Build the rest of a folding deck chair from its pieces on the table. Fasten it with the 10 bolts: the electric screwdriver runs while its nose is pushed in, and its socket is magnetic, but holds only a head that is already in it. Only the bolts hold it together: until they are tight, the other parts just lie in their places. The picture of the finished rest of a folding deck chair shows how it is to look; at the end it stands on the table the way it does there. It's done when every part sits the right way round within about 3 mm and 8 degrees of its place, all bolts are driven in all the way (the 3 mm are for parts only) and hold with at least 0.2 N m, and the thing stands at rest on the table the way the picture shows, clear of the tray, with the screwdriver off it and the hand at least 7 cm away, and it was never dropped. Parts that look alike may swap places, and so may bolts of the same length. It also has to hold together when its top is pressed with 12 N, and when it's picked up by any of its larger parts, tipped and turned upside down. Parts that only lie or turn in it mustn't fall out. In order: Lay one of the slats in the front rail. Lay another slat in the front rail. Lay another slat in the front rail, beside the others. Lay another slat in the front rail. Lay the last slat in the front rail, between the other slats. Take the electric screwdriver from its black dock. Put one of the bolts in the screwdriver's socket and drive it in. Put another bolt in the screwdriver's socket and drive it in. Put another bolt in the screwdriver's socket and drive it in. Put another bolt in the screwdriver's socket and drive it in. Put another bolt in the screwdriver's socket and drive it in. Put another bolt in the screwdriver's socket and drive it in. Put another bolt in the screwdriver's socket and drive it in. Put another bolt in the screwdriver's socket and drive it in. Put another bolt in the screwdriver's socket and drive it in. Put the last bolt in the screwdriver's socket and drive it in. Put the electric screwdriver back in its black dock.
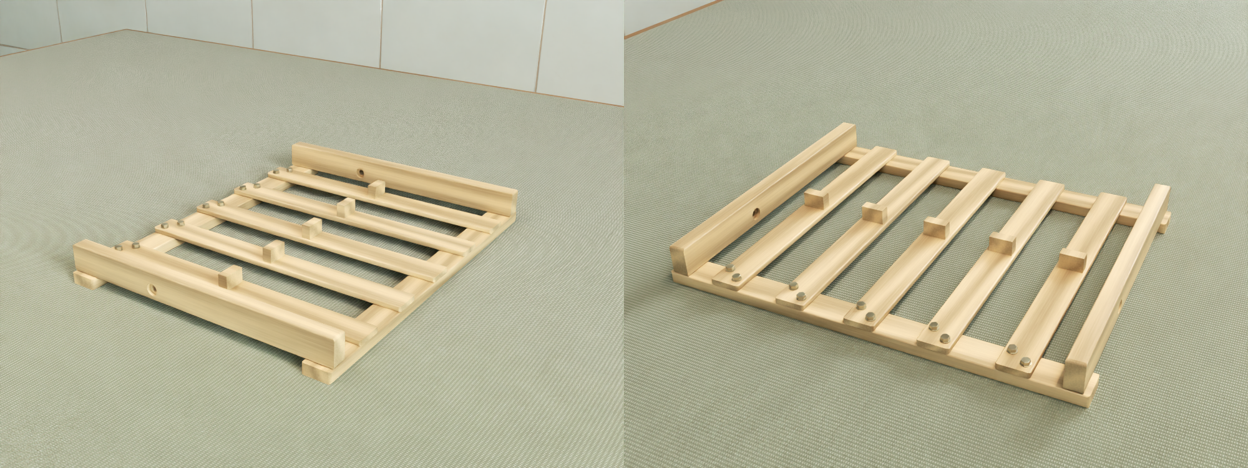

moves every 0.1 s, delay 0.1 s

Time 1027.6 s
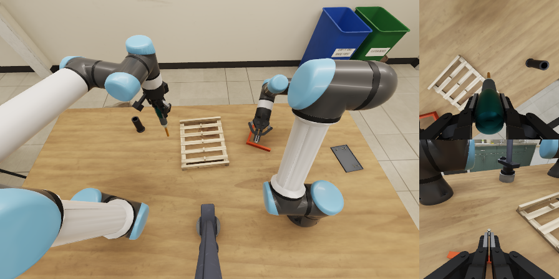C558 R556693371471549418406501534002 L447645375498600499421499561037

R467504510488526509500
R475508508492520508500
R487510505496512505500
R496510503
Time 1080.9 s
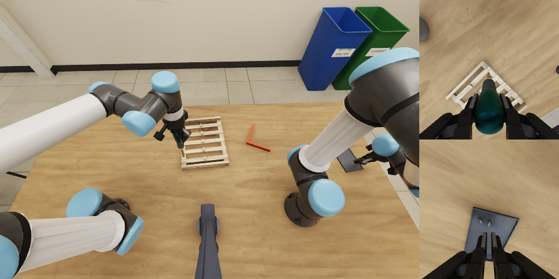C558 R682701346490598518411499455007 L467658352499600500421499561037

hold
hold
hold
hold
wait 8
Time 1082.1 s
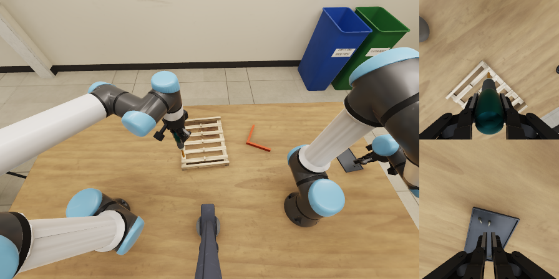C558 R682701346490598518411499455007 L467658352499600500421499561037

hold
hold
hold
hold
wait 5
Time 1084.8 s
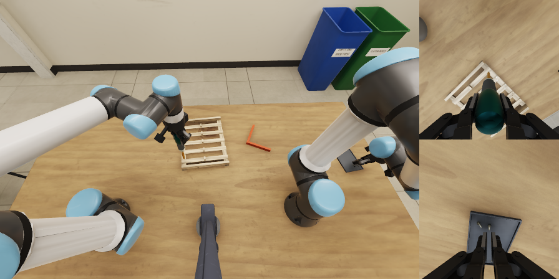C558 R682704346492598519407499464007 L466661351499600500421499561037

R500504501500502500500 L500502500
R500504500 L500503500
R500503500
R500503501
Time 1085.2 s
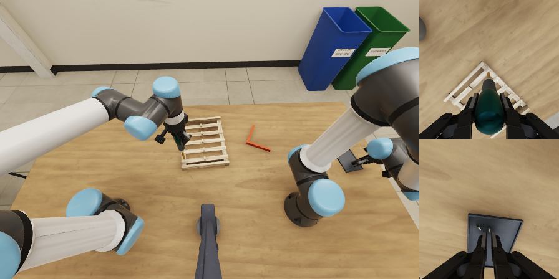C558 R682706346493598519406499467007 L467663351499600500421499561037

R500503501
R500502500
R500501499
R500501500
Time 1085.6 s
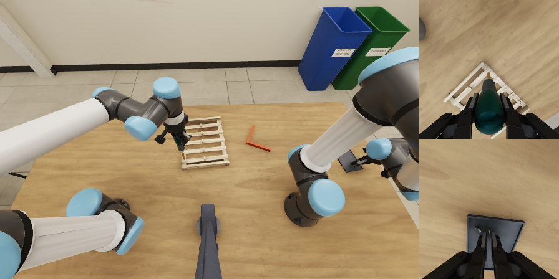C558 R682707346493598519406499467007 L466663351499600500421499561037

R499502501
hold
R500501500
R500501500
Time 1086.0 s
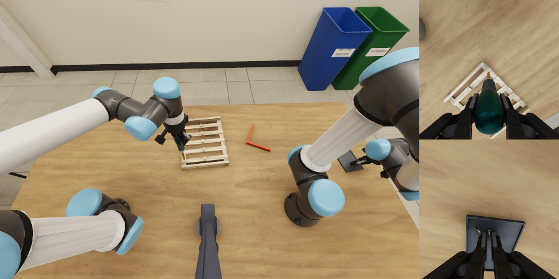C558 R682708346493598519406499467007 L466663351499600500421499561037

R500502500
R500502500
R500500500
hold
hold
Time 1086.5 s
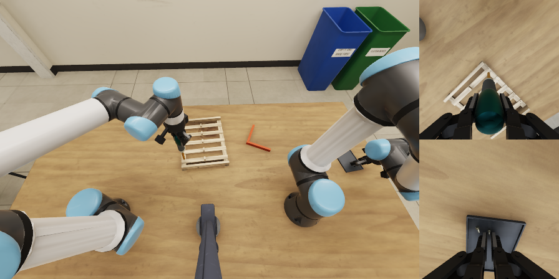C558 R682708346493598519406499467007 L466663351499600500421499561037

hold
hold
hold
hold
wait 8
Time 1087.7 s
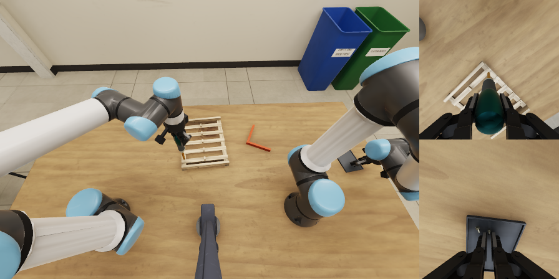C558 R682708346493598519406499467007 L466663351499600500421499561037

hold
hold
hold
hold
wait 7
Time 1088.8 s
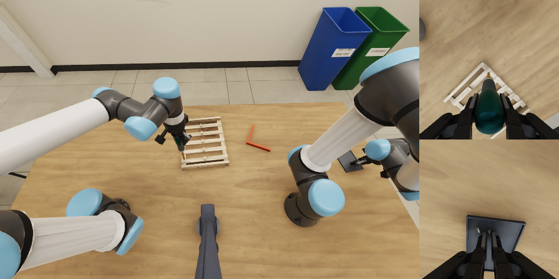C558 R682708346493598519406499467007 L466663351499600500421499561037

hold
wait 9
L500500500
hold
L499501500
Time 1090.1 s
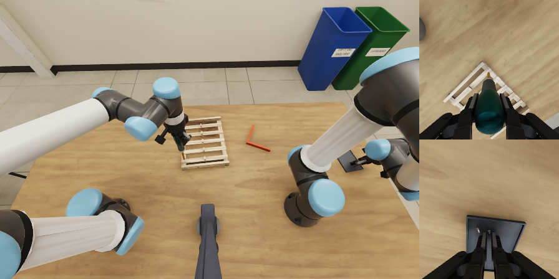C558 R682708346493598519406499467007 L466663351499600500421499561037

L499501500
L500501500
hold
L500501500
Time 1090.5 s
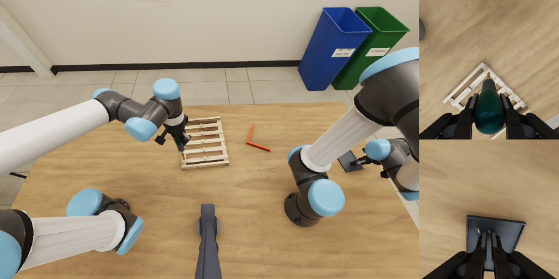C558 R682708346493598519406499467007 L466664351499600500421499561037

L500501500
L500501500
hold
L500501500
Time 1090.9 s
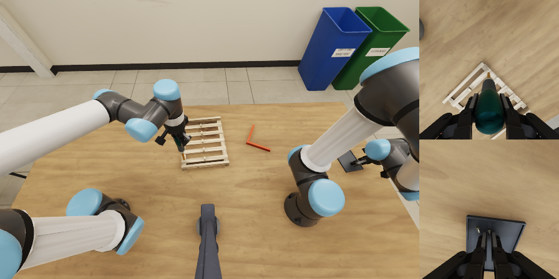C558 R682708346493598519406499467007 L466665351499600500421499561037

L500501500
L500501500
L500501500
hold
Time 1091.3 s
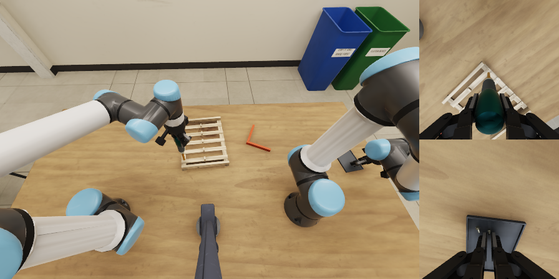C558 R682708346493598519406499467007 L466665351499600500421499561037

L500501500
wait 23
L500502500
L500503500
L500503500
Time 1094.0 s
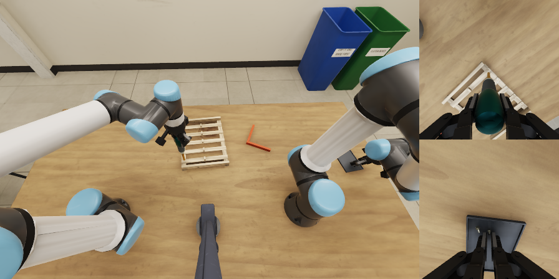C558 R682708346493598519406499467007 L466666351499600500421499561037

L500503500
hold
hold
hold
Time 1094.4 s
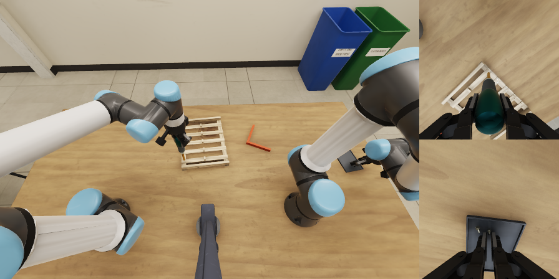C558 R682708346493598519406499467007 L466666351499600500421499561037

hold
hold
L500503500
L500504500
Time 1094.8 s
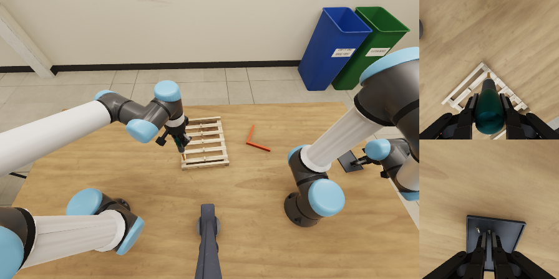C558 R682708346493598519406499467007 L466666351499600500421499561037

R500500500500500500493
hold
hold
hold
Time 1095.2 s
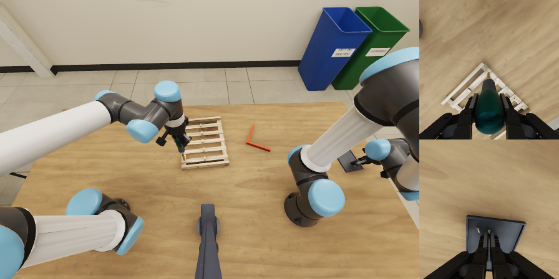C558 R682708346493598519406499467002 L466666351499600500421499561037

L500503500
hold
hold
L500504499
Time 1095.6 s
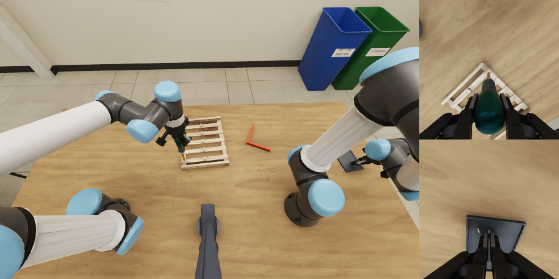C558 R682708346493598519406499467002 L466666351499600500421499561037

hold
L500503500
hold
hold
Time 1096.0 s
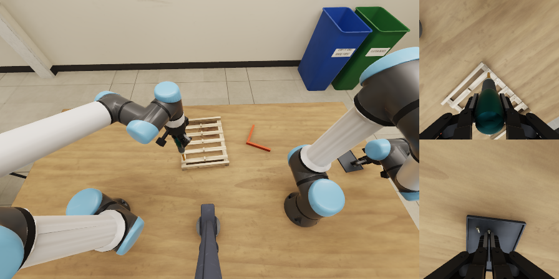C558 R682708346493598519406499467002 L466667351499600500421499561037

hold
L500504500
hold
R500494500
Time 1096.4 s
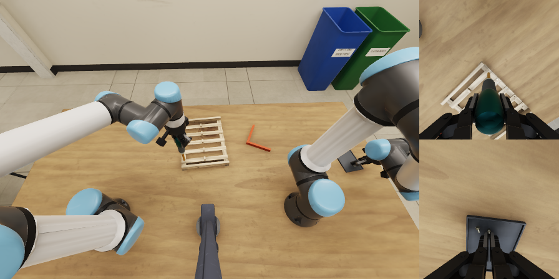C558 R682708346493598519406499467002 L466667351499600500421499561037

R500485500
R500476501
R498470501499501500500
R484473503495503499500
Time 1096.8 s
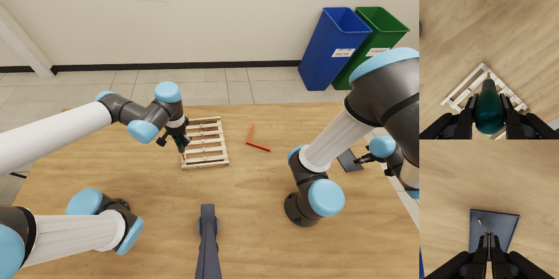C558 R682700346493598519405500468002 L466667351499600500421499561037

R464484507490507498500
R451492510487510497500
R449497510486511497500 L500504500
R448499511485511498500
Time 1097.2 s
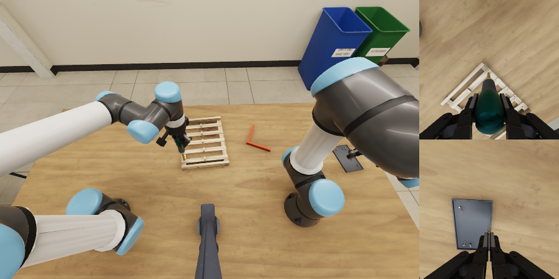C558 R666694349499600505402500479002 L466667351499600500421499561037

R448498511485511499500
R448498511486511499500 L500502500
R448500512486512500500
R448501511485512501500 L500503500
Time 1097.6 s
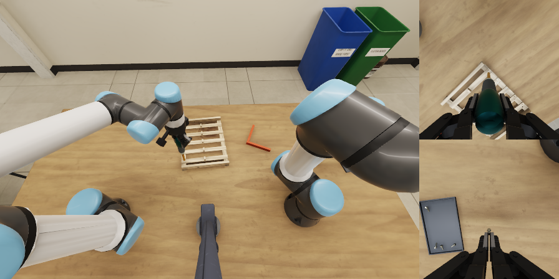C558 R644693354502599484400501495002 L466667351499600500421499561037

R448501510485512502500
R448502510485511503500
R447503510485511504500 L500503500
R447502510486512504500 L500504500
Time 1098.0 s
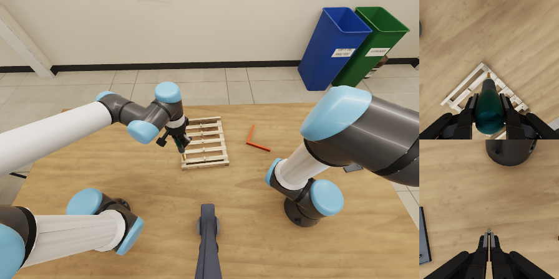C558 R622693358496593462401501512002 L466667351499600500421499561037

R447500512486513504500
R448500512486512505500
R448500511486512506500
R448501511486512507500
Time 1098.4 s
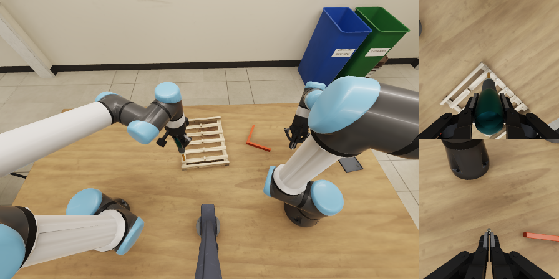C558 R599693363485583446404502528002 L466667351499600500420499560037

R446501511486513507500
R448501511486513508500
R448501511487513508500
R449500511487513509500
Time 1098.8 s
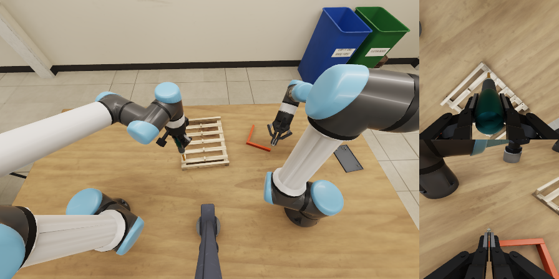C558 R576693367468568434410501545002 L466667351499600500421499561037

R449498512487512509500
R450498513488512509500
R450499513489512510500
R456503510490511509500
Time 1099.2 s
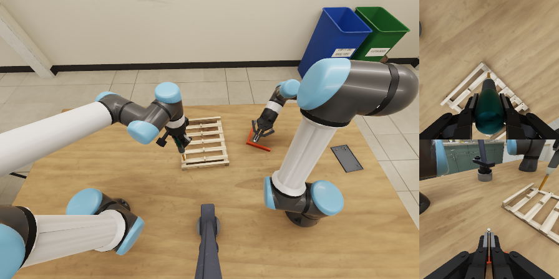C558 R554692372451552430419501558002 L466667351499600500421499561037

R463508508492510508500
R474512505495507506500
R486514503497504503500
R494511502
